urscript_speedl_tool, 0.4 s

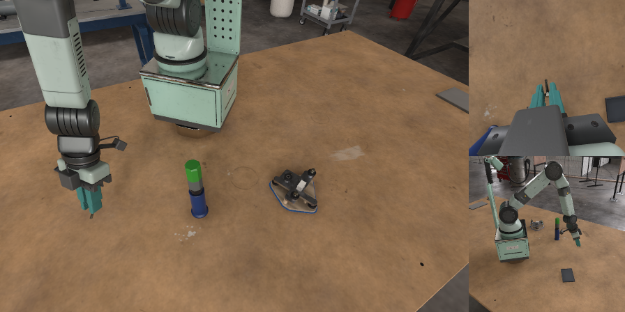R -326 509 292, -13 94 -31, -92 0 39, 13. Camera 605, 2 75 67, 100 -3 0

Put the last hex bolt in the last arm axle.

speedl(in_tool([0.014, -0.222, -0.036, -0.06, -0.45, 0.25]), a=5)
rq_move(254)
